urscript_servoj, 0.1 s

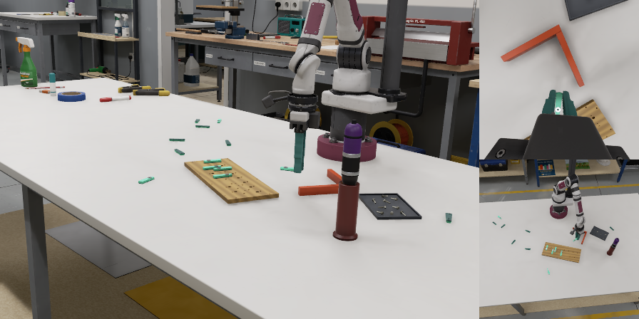R joints -20 34 115 -9 36 -110, 339 124 814, 0 0 -100, 86 52 0, 13. Camera 1346 1030 1213, -64 -71 -27, -75 66 2
servoj([-0.3504, 0.5905, 2.0144, -0.1620, 0.6233, -1.9184])
rq_move(214)

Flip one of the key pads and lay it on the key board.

servoj([-0.3036, 0.6433, 1.8458, -0.1966, 0.7591, -2.2490])
rq_move(226)
